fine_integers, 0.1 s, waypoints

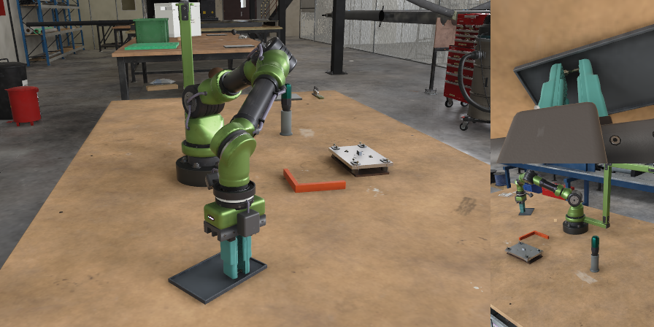R 13 -520 778, 0 0 -100, -87 -50 0, 16. Camera -70 -1216 1199, 14 94 -32, 99 -15 -2
1255,-51987,77796,27136,-15761,-44,1556

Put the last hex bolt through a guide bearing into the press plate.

2192,-50846,78766,27230,-15675,-29,1323
